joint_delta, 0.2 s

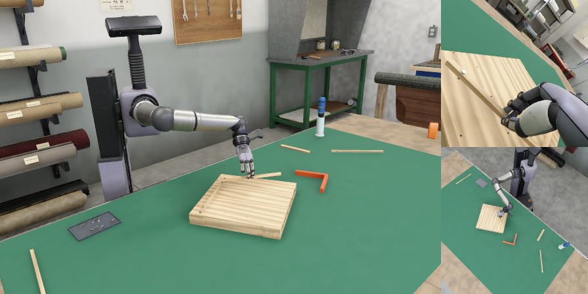R joints 129 75 39 100 -121 -92 121, 449 -466 82, 7 -8 -99, -10 -99 7, 0, tips 13 32 104, 20 45 105, 5 46 105, -8 35 51. Torso joints 663. Base. Camera 187 -1597 654, 13 92 -37, 99 -15 -4

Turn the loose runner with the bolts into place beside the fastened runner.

R555605487554409531373499t500503500i500499500m500499499r500500500 B500500500
